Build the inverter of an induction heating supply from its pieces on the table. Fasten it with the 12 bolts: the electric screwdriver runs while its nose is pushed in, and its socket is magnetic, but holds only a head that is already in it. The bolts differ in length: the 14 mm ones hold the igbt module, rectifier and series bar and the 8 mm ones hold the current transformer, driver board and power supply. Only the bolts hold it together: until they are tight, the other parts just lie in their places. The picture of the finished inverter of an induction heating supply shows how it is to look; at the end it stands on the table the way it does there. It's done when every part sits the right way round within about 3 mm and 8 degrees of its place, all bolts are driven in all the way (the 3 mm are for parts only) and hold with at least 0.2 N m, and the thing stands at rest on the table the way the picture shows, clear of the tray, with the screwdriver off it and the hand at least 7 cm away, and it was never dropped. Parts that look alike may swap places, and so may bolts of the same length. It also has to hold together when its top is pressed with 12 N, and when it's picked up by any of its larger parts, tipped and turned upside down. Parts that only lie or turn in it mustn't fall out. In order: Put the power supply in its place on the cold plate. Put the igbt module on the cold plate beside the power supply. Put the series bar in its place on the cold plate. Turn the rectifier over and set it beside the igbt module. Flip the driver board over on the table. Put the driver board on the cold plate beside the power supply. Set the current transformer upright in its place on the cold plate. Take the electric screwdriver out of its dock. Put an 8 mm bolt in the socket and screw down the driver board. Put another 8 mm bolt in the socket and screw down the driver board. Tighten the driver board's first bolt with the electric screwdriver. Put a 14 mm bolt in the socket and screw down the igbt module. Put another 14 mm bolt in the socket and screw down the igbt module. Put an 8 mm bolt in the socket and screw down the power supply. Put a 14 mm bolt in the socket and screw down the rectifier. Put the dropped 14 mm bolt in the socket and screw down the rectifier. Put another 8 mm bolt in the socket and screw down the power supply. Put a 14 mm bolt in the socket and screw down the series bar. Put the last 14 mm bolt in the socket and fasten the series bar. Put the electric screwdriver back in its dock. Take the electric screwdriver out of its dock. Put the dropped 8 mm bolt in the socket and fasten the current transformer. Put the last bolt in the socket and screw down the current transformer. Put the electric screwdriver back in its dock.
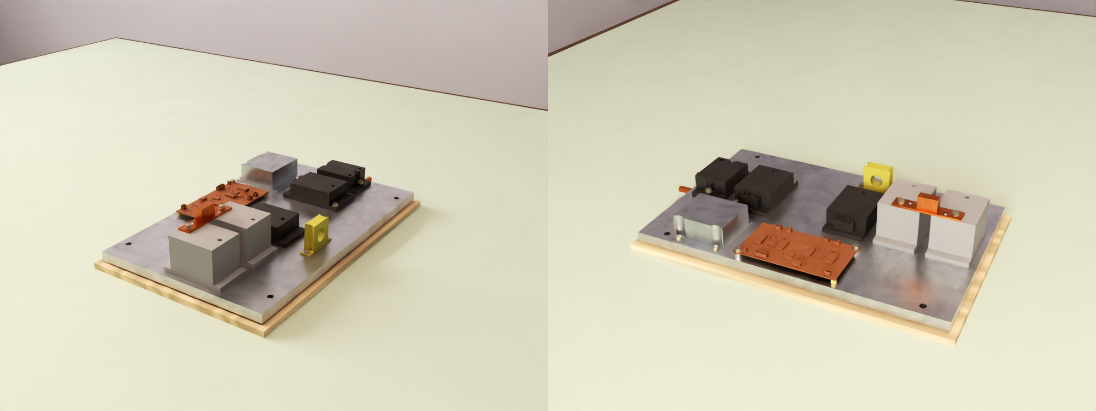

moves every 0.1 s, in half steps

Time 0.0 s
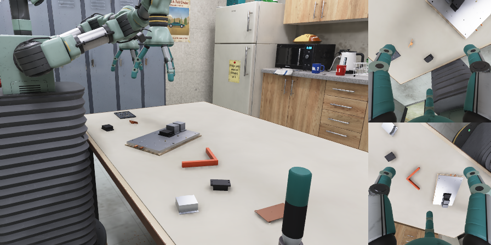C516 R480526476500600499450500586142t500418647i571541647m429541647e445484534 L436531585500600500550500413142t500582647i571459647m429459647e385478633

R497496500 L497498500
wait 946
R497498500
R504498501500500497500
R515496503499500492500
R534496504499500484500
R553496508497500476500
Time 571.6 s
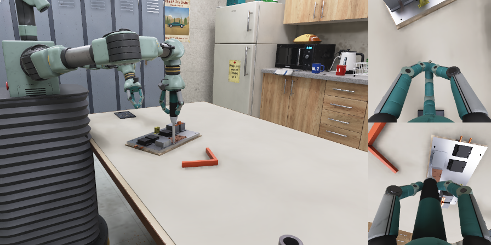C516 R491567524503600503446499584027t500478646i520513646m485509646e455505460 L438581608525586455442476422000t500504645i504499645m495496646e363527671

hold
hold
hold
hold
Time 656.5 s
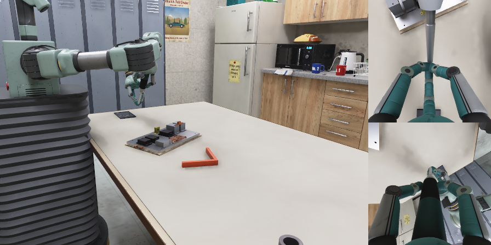C516 R452547584474580554428447545026t500478645i521513646m486509645e463511483 L440576604525586456446475420000t500504645i505499645m495495646e367527669

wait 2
L497498500
L495502504
L494508505
L490514510
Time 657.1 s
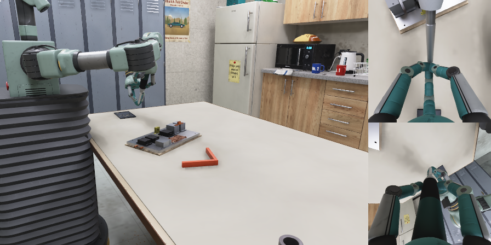C516 R452547584474580554428447545026t500478645i521513646m486509645e463512483 L440576604525586456446475420000t500504645i505499645m495495646e366527669

L486522520
L481528531
L478532536t500472478
L475532536
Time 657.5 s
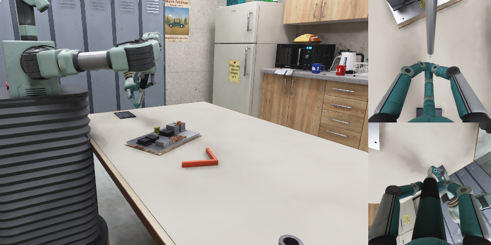C516 R452547584474580554428447545026t500478645i521513646m486509645e463511483 L438580608525586456446475420000t500504645i505499645m495495646e363529671

L482522526
L488510514
L494502505
hold
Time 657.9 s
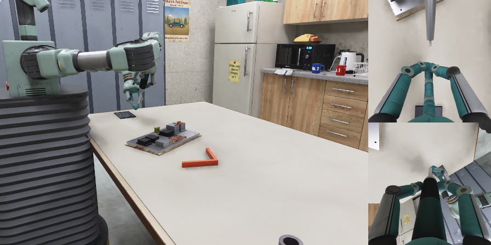C516 R452547584475580554428447545026t500478645i521513646m486509645e463511483 L436584612525586456446475420000t500504645i505499645m495495646e360531673

hold
hold
hold
hold
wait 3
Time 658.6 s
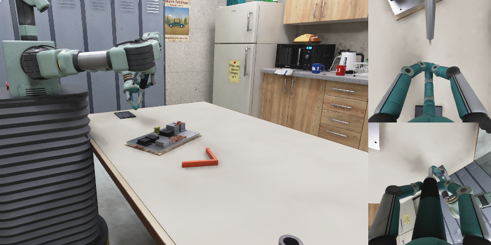C516 R452547584474580554428447545026t500478645i521513646m486509645e463511483 L436584612525586456446475420000t500504645i505499645m495495646e359531673

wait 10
Ri465478473
hold
hold
hold
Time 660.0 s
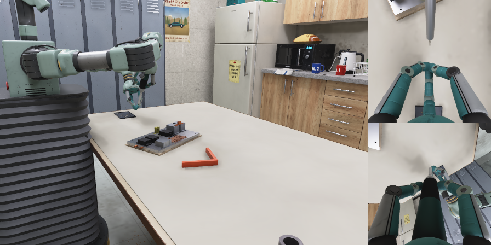C516 R452547584474580554428447545026t500478645i521512646m486509645e463511483 L436584612525586456446475420000t500504645i505499645m495495646e359531673

hold
hold
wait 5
Rm533480471
hold
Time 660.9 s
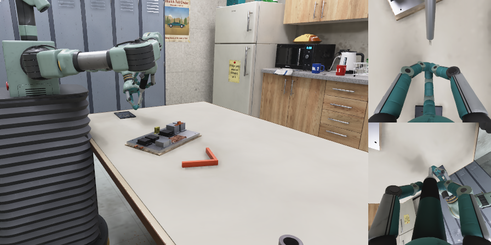C516 R452547584474580554428447545026t500478645i521512646m486509645e463511483 L436584612525586456446475420000t500504645i505499645m495495646e359531673

hold
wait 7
R499496494498500499500 L496498502t500475481i469516470m532521468
R500496486495500497500 L493498507t500487491i481509486m519513484
R502496472489500495500 L487498515500494503500t500502499i499499498m502503497
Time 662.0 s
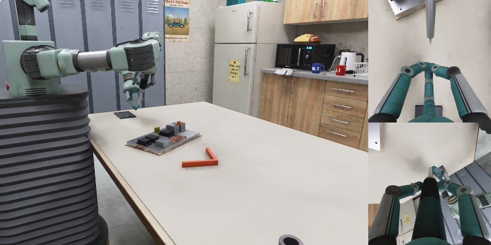C516 R452547584475580554428447545026t500478645i521512646m486509645e462511483 L436584612525586456446475420000t500504645i505499645m495495646e359531673

R505494457484500491500 L481498523500486507500t500508501i506495501m495499500
R509494438478500487500 L478498531497474515500
R513494419471500482500 L475500539495460521500i504496502m497499501
R516494404464500478500 L474500540492444529500m498499501
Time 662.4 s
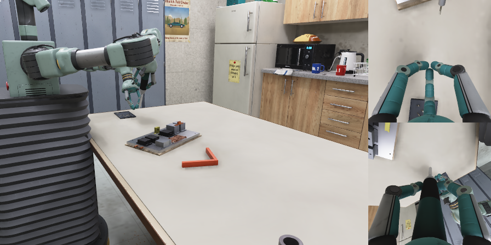C516 R454547575480587544425457551026t500478645i521512646m486509645e461507479 L433584617524587458457471415006t500512646i510495646m491495646e356530674

R520494392458502476500e480438469 L475502539490430535500
R520494387457502475500 L476502534488420538500
R520496387457502475500 L475502532487414540500
R519502396460500477500 L477502530488410541500
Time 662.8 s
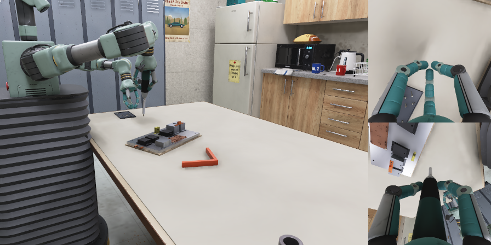C516 R457548560491596527422477558026t500478645i521513646m486509645e458498473 L430585622523589461494462408008t500512646i511494647m490494647e352530676

R514510410465500480500 L477502530488410541500
R512522428472500485500 L478502531490408539500
R508534447478500489500 L480500532489408536500
R504542466486500492500 L480500532490406535500
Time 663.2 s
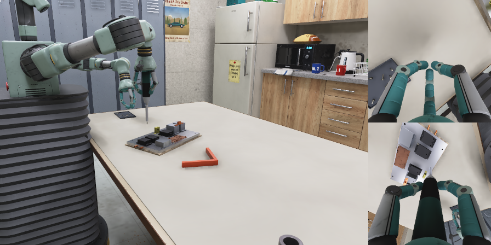C516 R461551544502600508420497560026t500478645i521513646m486509645e456494469 L426586628521592467552461424008t500512646i511494647m490494647e349530677

R501548481491500496500 L478502531490406535500
R499546492 L478502531490406532500
R498540496 L478502531490406532500
R497532500 L478502531491404530500
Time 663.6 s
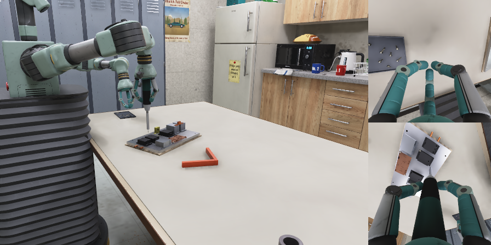C516 R461559542504600504420501560026t500478645i521513646m486509645e457498469 L422586633519594473589471464008t500512646i511494647m490494647e346531678

R497522500 L477502530492404529500
L477504530493404527500
R498504499 L475504532494404525500
L475502532494404525500
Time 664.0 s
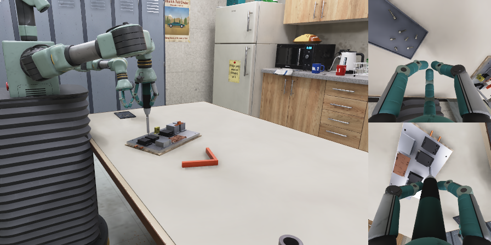C516 R461563542504600504420501560026t500478645i521513646m486509645e457500469 L419587638518596478598484508008t500512646i511494647m490494647e344531679

L477502533494402523500
L478502531495402521500
L478502531496402519500
L478502531496402519500
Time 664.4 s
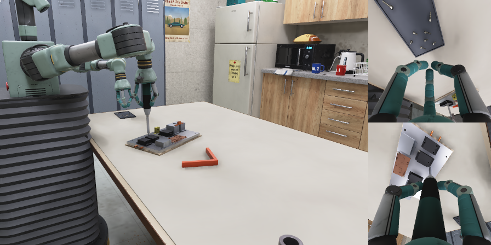C516 R461563542504600504420501560026t500478645i521513646m486509645e457500469 L416588644516598484577498563008t500512646i511494647m490494647e341533679

L478502531496400517500
L478502531497400515500
L478502531498400513500
L479504529498404513500
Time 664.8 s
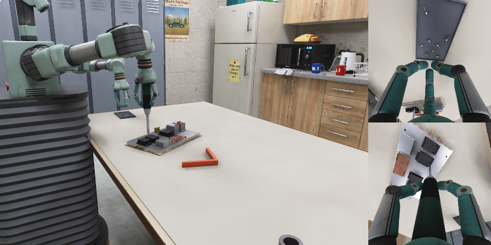C516 R461563542504600504420501560026t500478645i521513646m486509645e457500469 L413589649514598490539504592008t500512646i511494647m490494647e338534680

L481508531499406512500
L484514526499416509500
L485522521500428507500
L490528515499446504500
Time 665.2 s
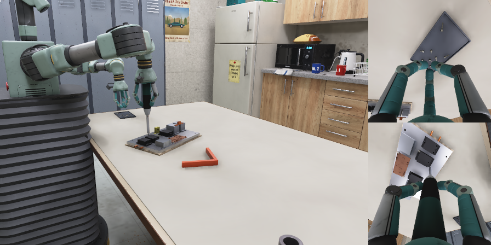C516 R461563542504600504420501560026t500478645i521513646m486509645e457500469 L410591653512599496490506599008t500512646i511494647m490494647e337537680

L493532510500464503500
L497530505502480501500
L499526502500490500500
L500518500
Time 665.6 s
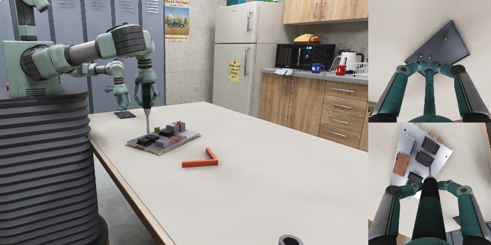C516 R461563542504600504420501560026t500478645i521513646m486509645e457500469 L409596655511599498470505595008t500512646i511494647m490494647e336540679

hold
hold
hold
hold
Ri465477473
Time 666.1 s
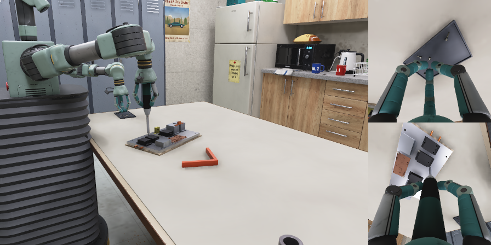C516 R461563542504600504420501560026t500478645i521513646m486509645e457500469 L409598655511599498469505595008t500512646i511494647m490494647e336541679

hold
hold
hold
hold
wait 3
